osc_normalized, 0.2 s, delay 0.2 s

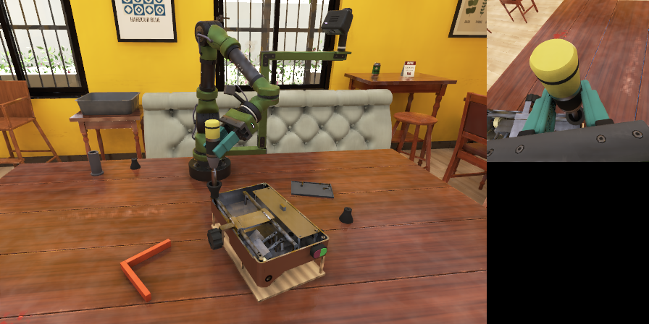R 369 10 251, 42 -72 -55, -87 -50 -1, 37. Camera 1075 -6 535, -90 12 -42, 13 99 1

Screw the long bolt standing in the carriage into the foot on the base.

[0.003, -0.002, -0.016, 0.000, 0.000, 0.000, 0.42]
